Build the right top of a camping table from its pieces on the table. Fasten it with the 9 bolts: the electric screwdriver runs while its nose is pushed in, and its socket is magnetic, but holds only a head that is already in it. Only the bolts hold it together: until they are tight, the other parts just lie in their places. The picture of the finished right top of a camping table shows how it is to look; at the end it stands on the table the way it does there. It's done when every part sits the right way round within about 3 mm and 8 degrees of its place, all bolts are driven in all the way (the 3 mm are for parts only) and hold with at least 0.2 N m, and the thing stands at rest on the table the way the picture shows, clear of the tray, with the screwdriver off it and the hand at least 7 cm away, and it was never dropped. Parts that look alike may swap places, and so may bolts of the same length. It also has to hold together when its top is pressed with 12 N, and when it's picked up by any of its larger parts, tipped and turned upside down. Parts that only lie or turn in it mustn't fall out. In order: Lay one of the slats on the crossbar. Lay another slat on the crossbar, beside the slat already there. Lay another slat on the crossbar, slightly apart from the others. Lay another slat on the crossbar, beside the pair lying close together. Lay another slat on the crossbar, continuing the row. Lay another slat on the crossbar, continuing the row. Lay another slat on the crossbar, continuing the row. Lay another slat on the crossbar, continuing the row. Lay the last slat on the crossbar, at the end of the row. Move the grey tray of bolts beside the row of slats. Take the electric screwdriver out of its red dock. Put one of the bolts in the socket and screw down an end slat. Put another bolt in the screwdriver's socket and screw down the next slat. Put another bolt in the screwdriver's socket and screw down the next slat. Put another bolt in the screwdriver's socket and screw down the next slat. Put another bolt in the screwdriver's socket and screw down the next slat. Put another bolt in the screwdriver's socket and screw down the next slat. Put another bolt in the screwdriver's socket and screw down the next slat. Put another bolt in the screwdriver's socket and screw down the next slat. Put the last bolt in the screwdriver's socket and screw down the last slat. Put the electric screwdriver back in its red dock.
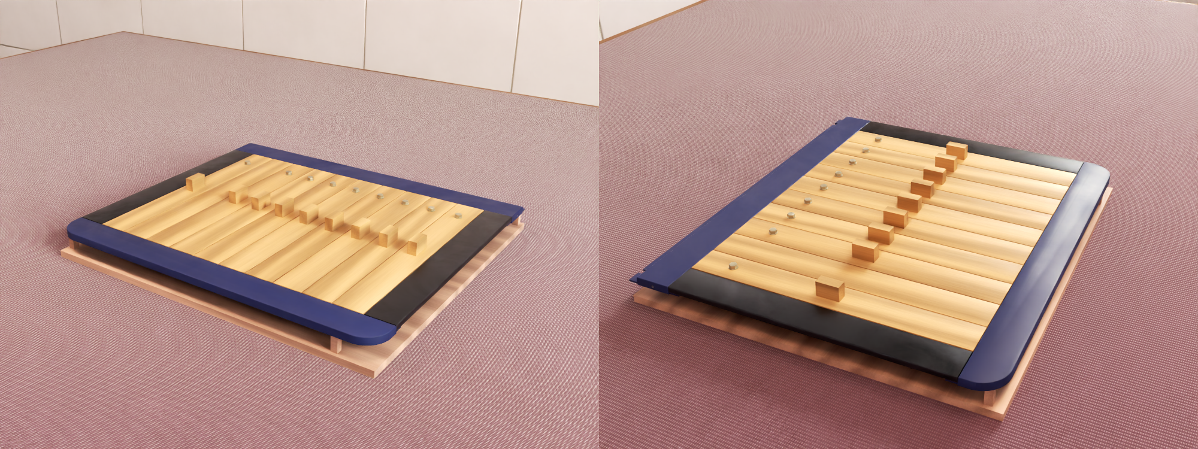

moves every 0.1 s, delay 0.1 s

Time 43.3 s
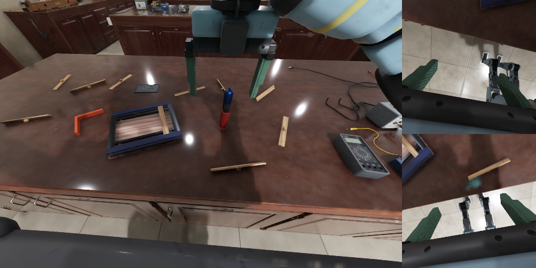C549 R513541314500600500600500492110e578520293 L398536287500600500600500492110e363502221 E504549

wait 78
R501500500
R508501501e510496497
R518503501500501500500e521492493
R531505502500502500500e534487486
R542508503500503500500e543485480
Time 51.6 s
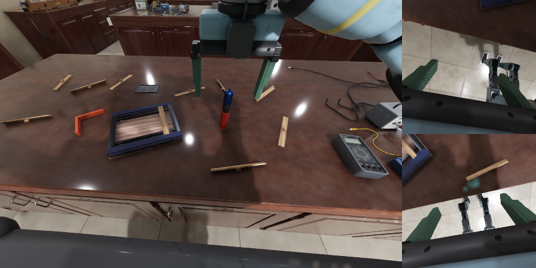C549 R517542315500600500600500492110e583519291 L398536287500600500600500492110e363503221 E504549

R550507503500503500500e547483474
R553507503500503500500e546486472
R554508503500503500500e542498474
R554509503500503500500
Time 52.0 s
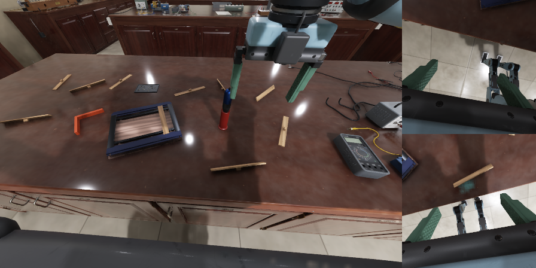C549 R537545316500600500599500487110e602512281 L398536287500600500600500492110e363502221 E504549

R552512499499504500500
R549512495500503500500e535512476
R549515489500503500500
R549516485500504500500
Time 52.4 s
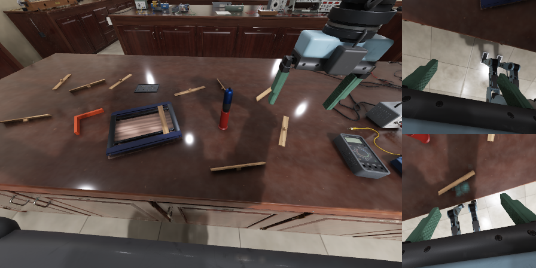C549 R560550315500600500598500482110e619517270 L398536287500600500600500492110e363502221 E504549

R551519483499504499500
R550517483500503499500
R547517482500503500500
R543517480500503500500
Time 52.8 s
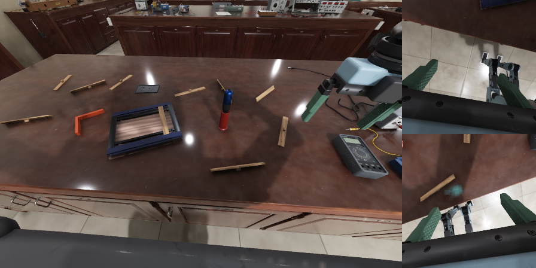C549 R582558308500600500597500477110e633526255 L398537287500600500600500492110e363503221 E504549

R541520475499503499500
R541521471500504499500
R540522468500504500500
R539523468500504500500
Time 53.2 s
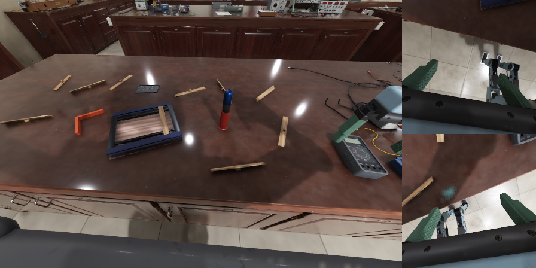C549 R600566297500600500596500472110e642534236 L398537287500600500600500492110e363503221 E504549

R537523468500503500500
R534522468499503500500
R530523465499504500500e500516451
R526526461500504500500
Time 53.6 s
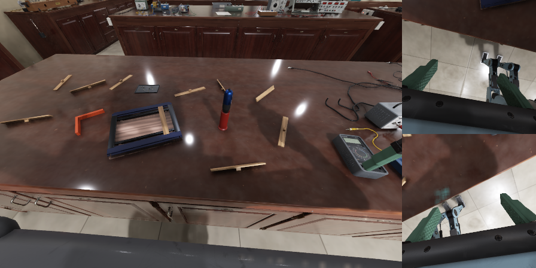C549 R616576283500600500595500467110e646540214 L398537287500600500600500492110e363503221 E504549

R525527458500504499500e492516445
R523527458500503499500 Le499498500
R521527460500503500500e485512451
R518523465500503500500 Le499498500
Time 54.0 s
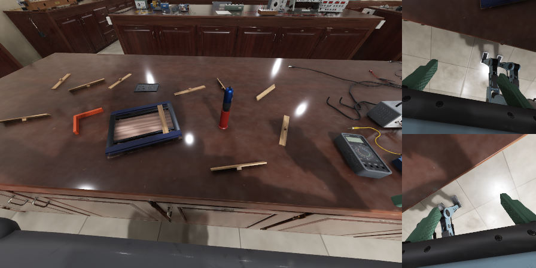C549 R627586264500600500593500462110e642544190 L398535287500600500600500492110e363502221 E504549

R514518473499503500500e487511470
R510511482 Le499496499
R505507491500501500500e495506490
hold
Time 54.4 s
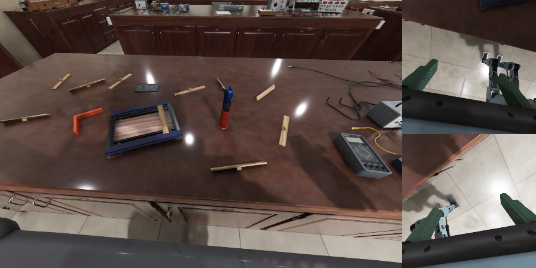C549 R633595252500600500591500459110e636547176 L398535287500600500600500492110e363502221 E504549

hold
hold
hold
hold
L498502500500499500500
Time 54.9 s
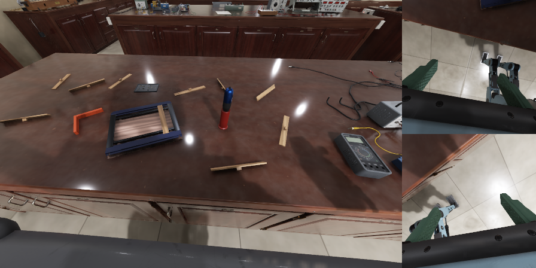C549 R634594251500600500591500458110e636548174 L398534287500600500600500492110e364501221 E504549

L496504500
L493506500500498501500e500501496
L491509500500496501500
L489511499501496501500e499502492
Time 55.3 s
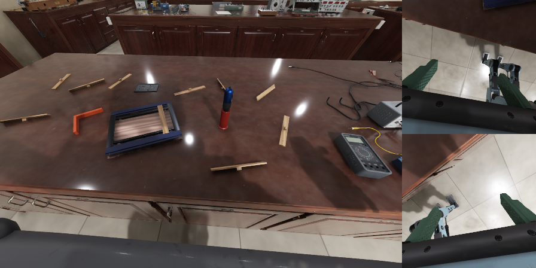C549 R634594251500600500591500458110e636548174 L395536287499600500600501495110e363502220 E504549

R500500500 L487513499501495502500
L485515498500495502500e499503490
L483518498500494501500
L482520497500494502500e498507488
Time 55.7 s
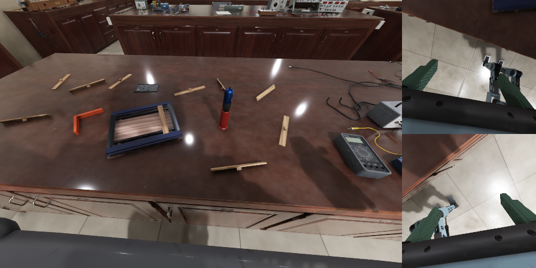C549 R634595251500600500591500458110e636548174 L389543286497600501600503503110e363504217 E504549

L482522496500494502500
L481524494500494502500
L481525493501494501500
L482527492500494501500e497511486
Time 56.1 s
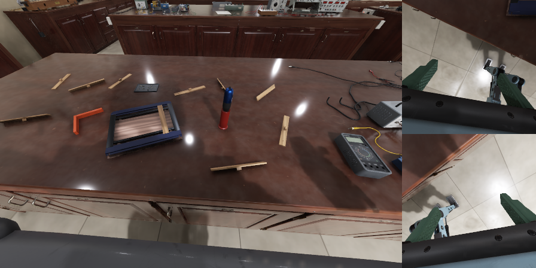C549 R634594251500600500591500458110e636548174 L381553284495600501599505512110e362507211 E504549

L484528491500494501500e497514488
L485530491500495500500e497514488
L487530490500496500500e498514488
L489530490500496500500e498514489
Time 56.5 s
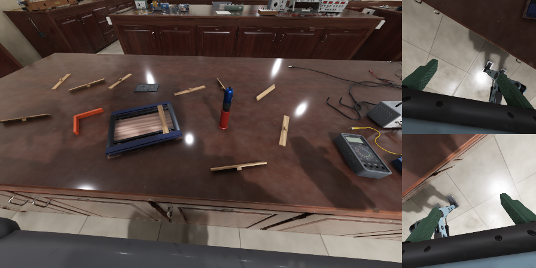C549 R634594251500600500591500458110e636548174 L375564281495600501598505519110e360513206 E504549

L492529490500497500500e498514490
L494528490500497499500e498514490
L496528491e499514491
L498526492500498499500e499514493
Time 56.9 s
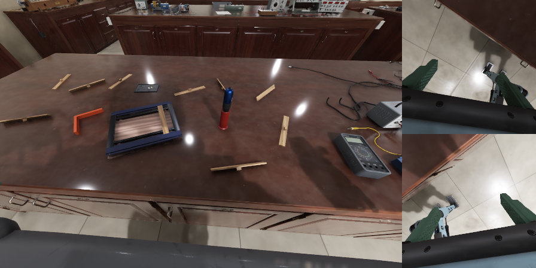C549 R634595251500600500591500458110e636548174 L371579276496600500597504525110e359519201 E504549

L500524492500498498500e499513494
L502522493500499498500e499512494
L502519494e500510496
L502515496500500499500e500509496
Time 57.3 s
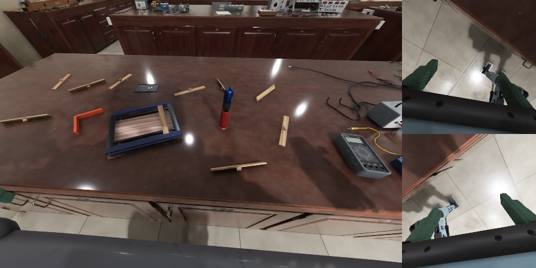C549 R634595251500600500591500458110e636548174 L371589273498600500596502526110e359525198 E504549

L503513496
L502510497500500499500e499506498
L501506498
L501503500
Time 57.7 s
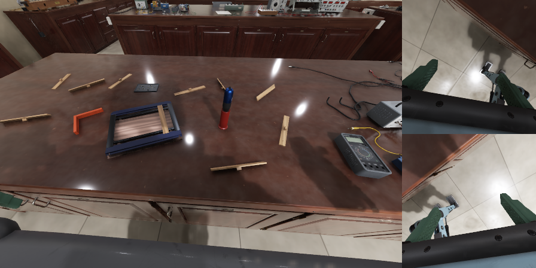C549 R634595251500600500591500458110e636548174 L372594272499600500596501527110e359528196 E504549

hold
hold
hold
hold
R500499500e500494499 Le501496500
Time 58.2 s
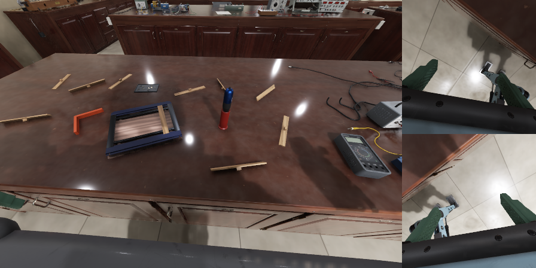C549 R634595251500600500591500458110e636548174 L372595272499600500596501527110e359529196 E504549

R501486510506500500500e499464497 L500494500e505468503
R502468520512500499500e497436495 L500486500e509440508
R501464517511500499500e494422497 L500482500e511431512
R500479504502500500500e492423504 L500484500501500499500e511440514
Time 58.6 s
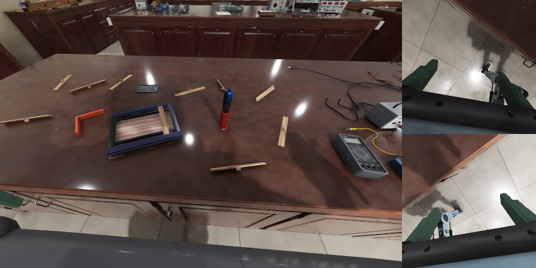C549 R634589257501599511591504459110e635537174 L372594272499600500596501527110e361518199 E504549

R499502488493500501500e492429515 L500490500500500499500e510455513
R499517480488500501500e494449520 Le508474511
R499513486492500500500
R499504494497500500500
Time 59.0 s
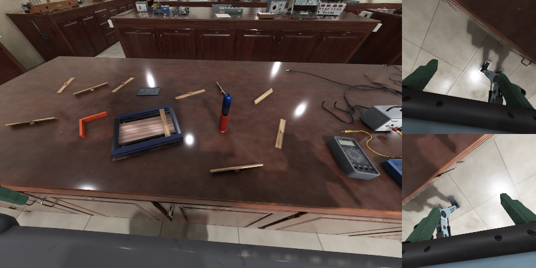C549 R634595254500600500591500458110e633512181 L372595274500600500596500527110e365503206 E504549

R500499498
hold
E503499
E521495
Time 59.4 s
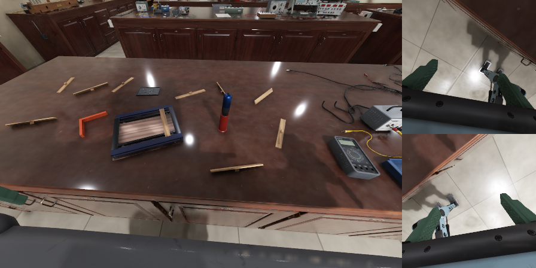C549 R634595253500600500591500458110e632511182 L372595274500600500596500527110e366503206 E504549

E551489
E581483
E597479
E591481
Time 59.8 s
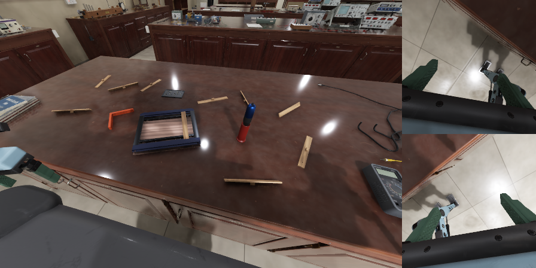C547 R635596222500600500579500439110e617512153 L385596301500600500600500504110e363504237 E517546

E564486
hold
hold
hold
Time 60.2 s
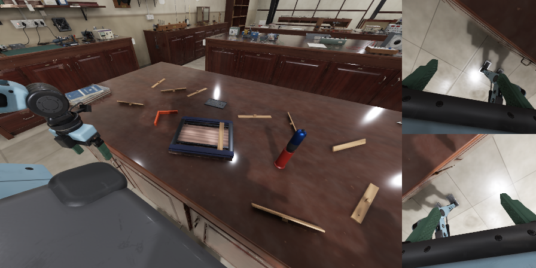C543 R627597186500600500560500420110e591513124 L407597329500600500597500477110e369505273 E532543

hold
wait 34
E496500
E478500
E449500
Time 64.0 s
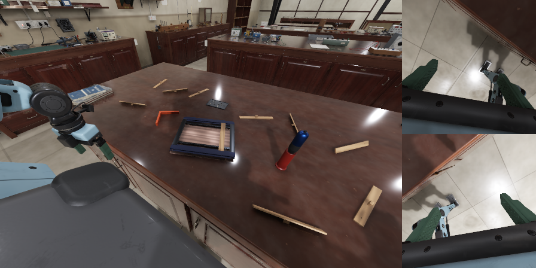C543 R627597186500600500560500420110e592513124 L407597329500600500597500477110e369505273 E532543

E415500
E385500
E364500
E355500
